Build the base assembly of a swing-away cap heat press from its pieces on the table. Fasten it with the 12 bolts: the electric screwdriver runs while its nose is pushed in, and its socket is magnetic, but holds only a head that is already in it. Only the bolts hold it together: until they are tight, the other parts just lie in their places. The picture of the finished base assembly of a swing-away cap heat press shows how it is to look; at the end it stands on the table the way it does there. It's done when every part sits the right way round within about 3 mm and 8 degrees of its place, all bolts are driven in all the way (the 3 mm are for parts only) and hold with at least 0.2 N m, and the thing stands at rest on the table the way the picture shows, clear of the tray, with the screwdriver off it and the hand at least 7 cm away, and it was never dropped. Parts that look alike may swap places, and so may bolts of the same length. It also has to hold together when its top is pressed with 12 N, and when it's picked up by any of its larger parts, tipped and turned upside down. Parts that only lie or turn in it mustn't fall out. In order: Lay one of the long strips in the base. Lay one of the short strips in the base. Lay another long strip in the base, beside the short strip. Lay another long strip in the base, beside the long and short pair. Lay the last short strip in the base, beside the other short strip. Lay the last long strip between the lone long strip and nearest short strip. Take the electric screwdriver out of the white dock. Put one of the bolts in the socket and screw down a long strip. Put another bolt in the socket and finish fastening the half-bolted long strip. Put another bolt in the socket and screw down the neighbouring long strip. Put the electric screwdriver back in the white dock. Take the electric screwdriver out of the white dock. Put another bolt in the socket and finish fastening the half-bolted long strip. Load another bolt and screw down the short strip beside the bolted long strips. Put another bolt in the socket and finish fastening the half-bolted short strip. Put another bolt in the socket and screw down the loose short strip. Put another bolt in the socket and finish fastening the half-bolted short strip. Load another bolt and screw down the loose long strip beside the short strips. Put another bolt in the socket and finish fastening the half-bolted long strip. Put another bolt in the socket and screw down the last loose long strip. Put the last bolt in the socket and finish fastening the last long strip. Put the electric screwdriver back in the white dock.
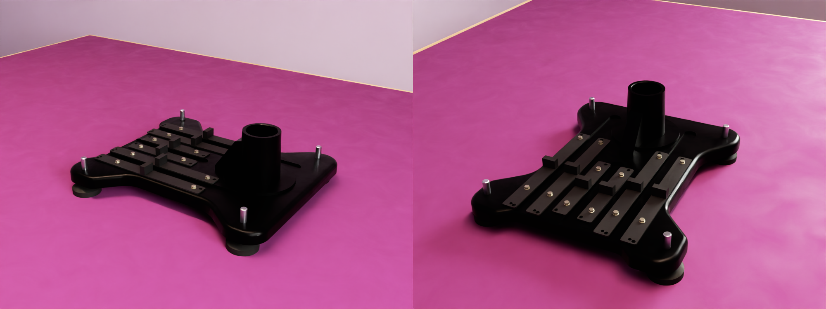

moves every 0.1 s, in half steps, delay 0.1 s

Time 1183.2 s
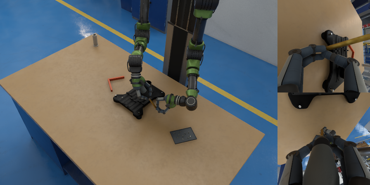C545 R520780520554584490557473578017t500477644i512514646m488508646e511739624 L535809517425566502448439559000t500503628i512496631m488496631e596745582

R501496504
Li500501500
R501496504500498500500
hold
hold
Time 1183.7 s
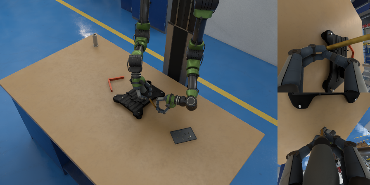C545 R520780520553584490557473578017t500477644i512514646m488508645e511740624 L535809517425566502448439559000t500504629i512496631m488496631e596745582

R500496502
R497494504
R495490503
R495488505
R495486505
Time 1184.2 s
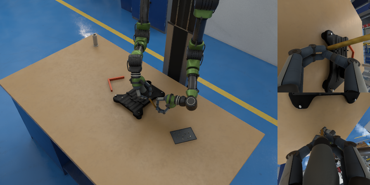C545 R519779520554584490557473578017t500477644i512514646m488508646e511740624 L535809517425566502448439559000t500505629i512496631m488496631e596745582

R493486505
R491484504 Lm500500499
R491484504
hold
hold
